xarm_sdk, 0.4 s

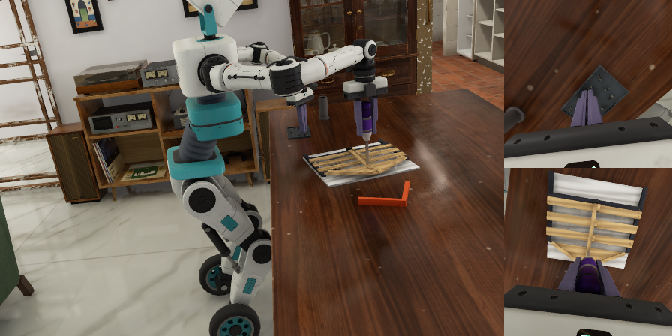R 479 -396 144, -1 -1 -100, 100 -1 -1, 35. L 417 117 18, 0 0 -100, -81 -59 0, 2. Base. Camera -128 -1794 663, 14 92 -37, 97 -20 -13
right.set_servo_cartesian([479.0, -396.0, 144.5, -179.5, 0.5, 89.6])
right.set_gripper_position(234)
left.set_servo_cartesian([417.0, 116.7, 17.7, -179.9, -0.1, -54.0])
left.set_gripper_position(11)
base.move(0.0, 0.0, 0.0)

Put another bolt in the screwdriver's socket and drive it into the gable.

right.set_servo_cartesian([479.1, -396.3, 139.7, -179.7, 0.4, 89.6])
right.set_gripper_position(3)
left.set_servo_cartesian([419.1, 112.4, 45.5, -180.1, 2.2, -43.1])
left.set_gripper_position(0)
